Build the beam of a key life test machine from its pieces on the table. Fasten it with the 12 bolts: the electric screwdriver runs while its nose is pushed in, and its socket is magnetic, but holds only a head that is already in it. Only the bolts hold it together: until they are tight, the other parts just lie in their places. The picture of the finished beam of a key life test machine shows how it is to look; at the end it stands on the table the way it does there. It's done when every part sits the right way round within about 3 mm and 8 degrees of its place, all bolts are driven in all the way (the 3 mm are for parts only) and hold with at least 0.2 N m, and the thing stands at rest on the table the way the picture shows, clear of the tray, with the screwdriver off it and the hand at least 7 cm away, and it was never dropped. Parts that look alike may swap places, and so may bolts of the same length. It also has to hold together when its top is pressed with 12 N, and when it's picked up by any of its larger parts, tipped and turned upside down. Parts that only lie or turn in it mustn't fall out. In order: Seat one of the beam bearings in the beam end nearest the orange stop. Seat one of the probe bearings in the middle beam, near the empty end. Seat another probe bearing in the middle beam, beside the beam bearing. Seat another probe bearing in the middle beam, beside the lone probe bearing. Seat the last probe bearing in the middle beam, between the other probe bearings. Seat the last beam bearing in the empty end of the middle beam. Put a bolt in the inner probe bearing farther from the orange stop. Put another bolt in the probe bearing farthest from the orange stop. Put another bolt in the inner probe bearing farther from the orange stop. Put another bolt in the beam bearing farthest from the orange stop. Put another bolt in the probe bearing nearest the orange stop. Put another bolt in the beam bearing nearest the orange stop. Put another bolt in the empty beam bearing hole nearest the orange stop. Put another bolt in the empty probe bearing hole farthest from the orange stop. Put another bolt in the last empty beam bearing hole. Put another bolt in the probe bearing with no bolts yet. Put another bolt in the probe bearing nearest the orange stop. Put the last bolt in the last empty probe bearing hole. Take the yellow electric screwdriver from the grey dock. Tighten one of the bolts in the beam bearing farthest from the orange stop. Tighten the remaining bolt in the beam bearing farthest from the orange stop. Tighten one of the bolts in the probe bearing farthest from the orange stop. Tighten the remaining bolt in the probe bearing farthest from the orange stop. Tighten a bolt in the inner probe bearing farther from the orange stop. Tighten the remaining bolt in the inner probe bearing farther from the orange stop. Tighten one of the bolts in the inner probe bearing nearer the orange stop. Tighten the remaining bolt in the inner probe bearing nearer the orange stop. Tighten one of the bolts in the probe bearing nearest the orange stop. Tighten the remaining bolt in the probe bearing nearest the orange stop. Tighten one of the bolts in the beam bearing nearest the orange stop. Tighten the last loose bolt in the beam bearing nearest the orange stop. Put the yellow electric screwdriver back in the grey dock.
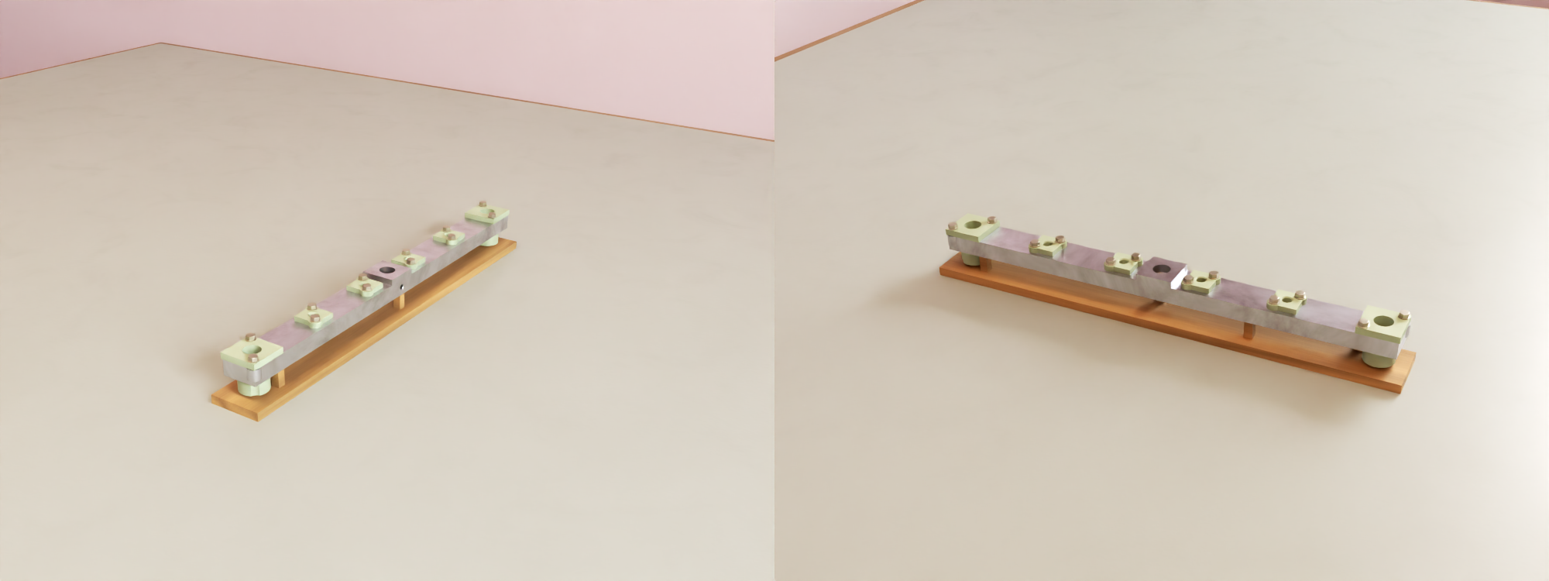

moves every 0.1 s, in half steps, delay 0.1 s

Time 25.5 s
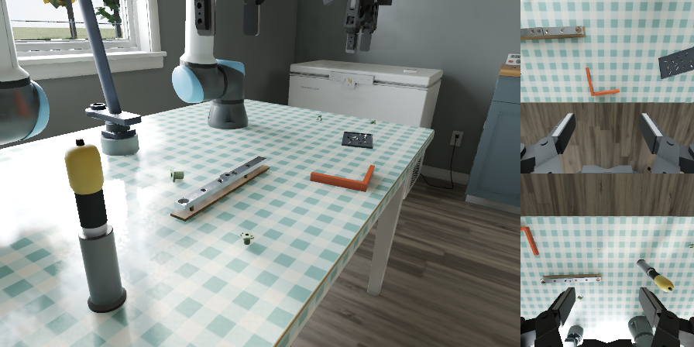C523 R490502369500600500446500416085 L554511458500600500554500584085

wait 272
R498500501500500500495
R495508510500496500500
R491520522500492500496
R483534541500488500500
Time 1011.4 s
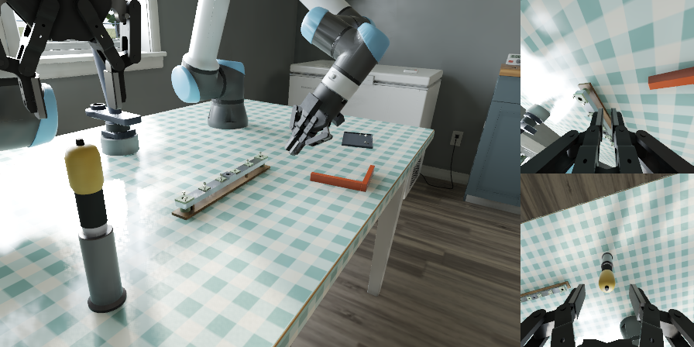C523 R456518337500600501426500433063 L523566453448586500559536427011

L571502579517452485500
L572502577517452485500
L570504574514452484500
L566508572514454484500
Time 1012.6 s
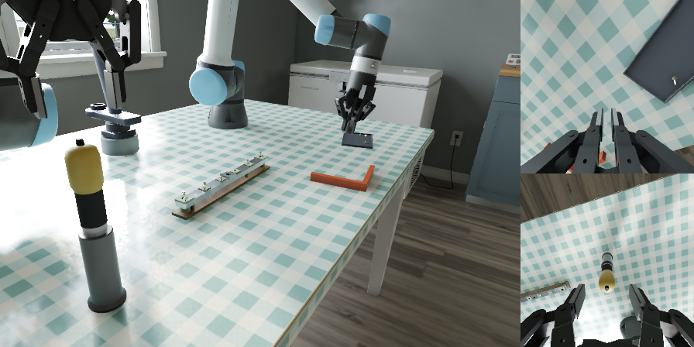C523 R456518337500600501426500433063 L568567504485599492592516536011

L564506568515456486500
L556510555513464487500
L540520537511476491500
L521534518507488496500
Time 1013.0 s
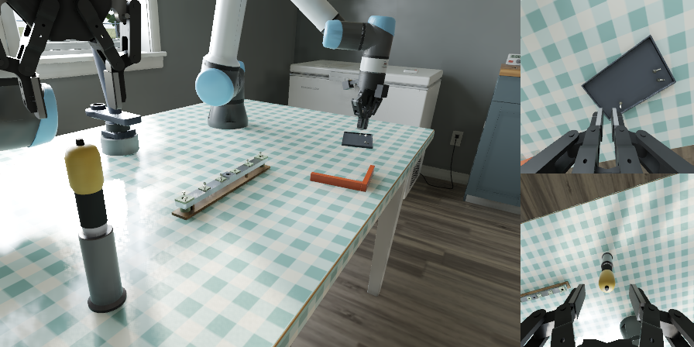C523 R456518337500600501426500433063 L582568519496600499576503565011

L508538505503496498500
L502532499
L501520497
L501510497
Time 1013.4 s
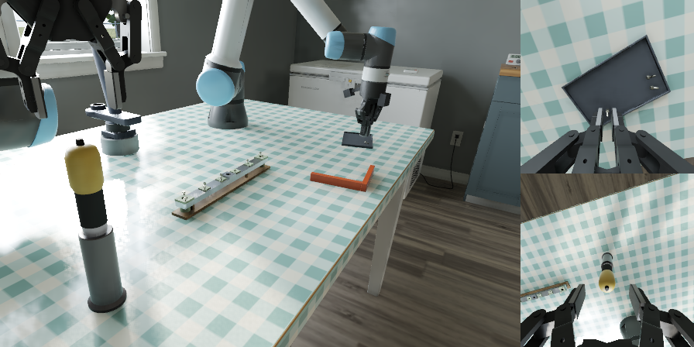C523 R456518337500600501426500433063 L585575522498600502572500570011

hold
hold
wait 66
L500502500
L498506501
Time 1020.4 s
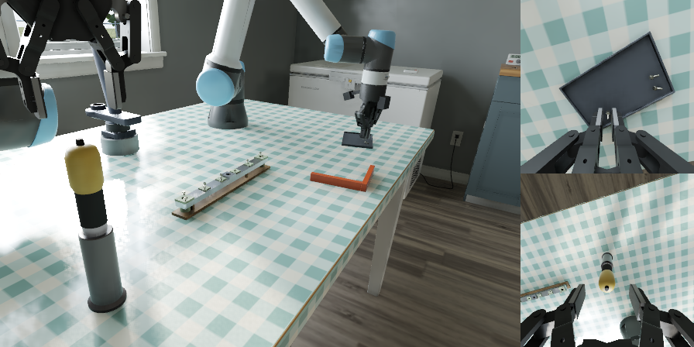C523 R456518337500600501426500433063 L585576521498600502572500569011

L498508501
L498510501
L498510501
L501508502
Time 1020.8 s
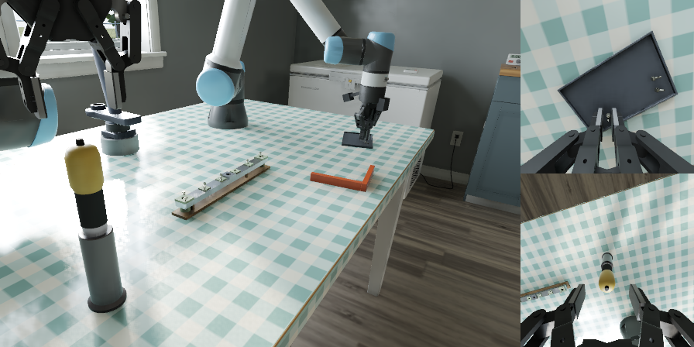C523 R456518337500600501426500433063 L585579521498600502572500569011

L503506501
L502506499
L500506500
L500506500
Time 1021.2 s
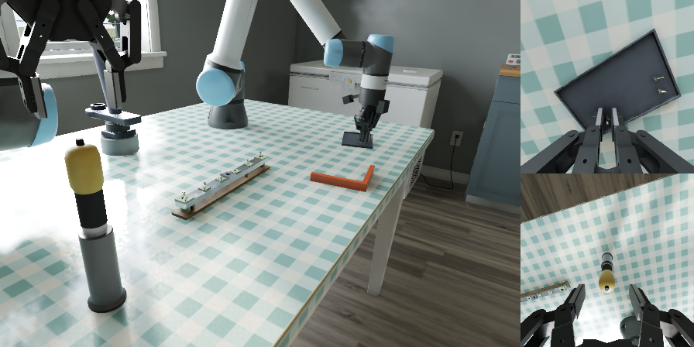C523 R456518337500600501426500433063 L585580522498600502572500569011

L500500500
hold
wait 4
L500500500500500500494
L501500502500500500494
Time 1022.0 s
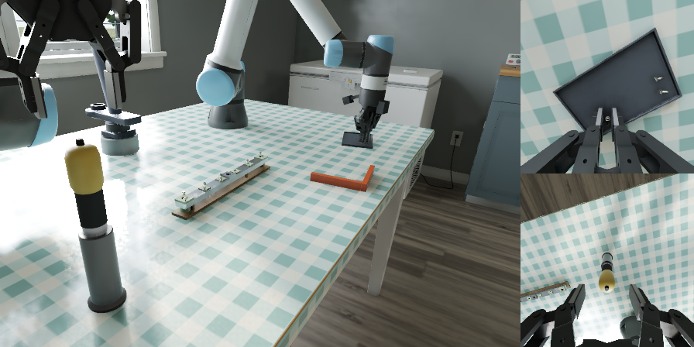C523 R456518337500600501426500433063 L585580522498600502572500569011

hold
hold
hold
L500498500
L500494500
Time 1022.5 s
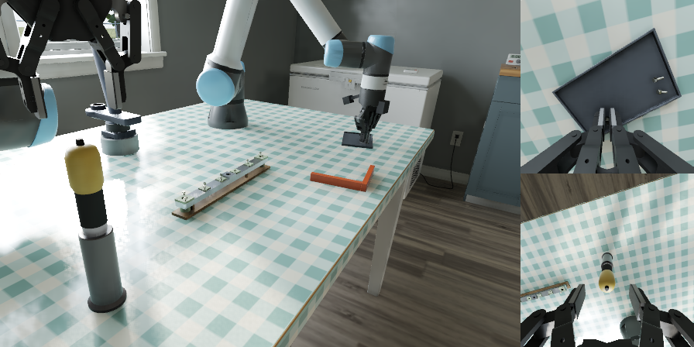C523 R456518337500600501426500433063 L585580522498600502572500569006

L501488502
L501482502
L503486501
hold
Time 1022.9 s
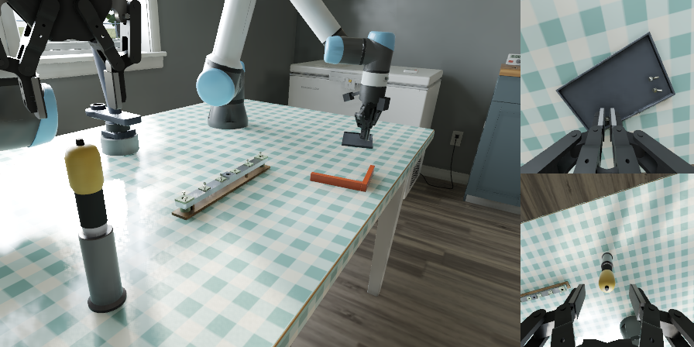C523 R456518337500600501426500433063 L585577522499600502572500569006

hold
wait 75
L499496498
L496488498
L493474493
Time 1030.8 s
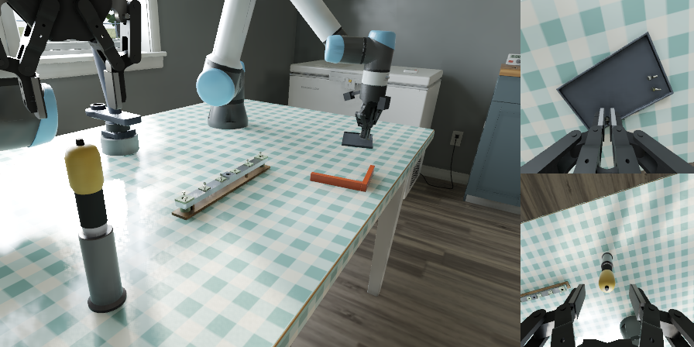C523 R456518337500600501426500433063 L585577522498600502572500569006

L485460488501498502500
L473456479503496508500
L456466464507494515500
L440478450511492521500
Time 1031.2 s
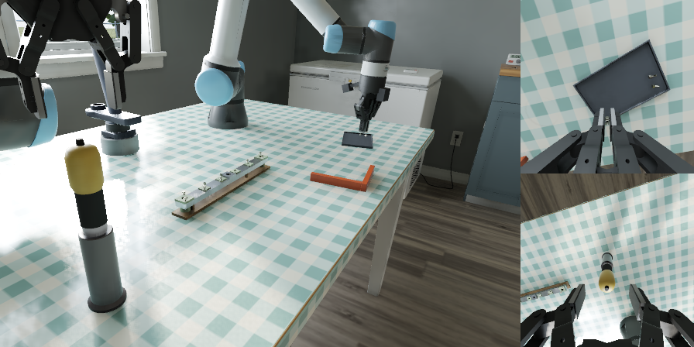C523 R456518337500600501426500433063 L580568518495600503571501571006

L431488439515490528500
L426494431516488530500
L420498430517486532500
L420498432516486533500
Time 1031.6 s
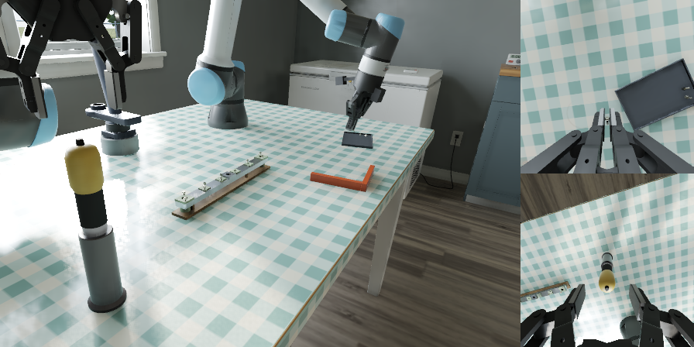C523 R456518337500600500426500433063 L565566504475596513564506577006

L420496432516488533500
L417494432516488533500
L415494428516486533500
L417496427516486533500
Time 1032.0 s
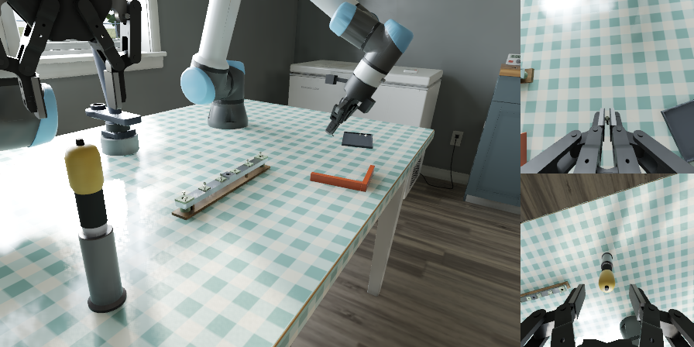C523 R456518337500600500426500433063 L549565491455587521556509583006

L418498429516486533500
L420498432516486533500
L417498432516486533500
L415498433516486533500
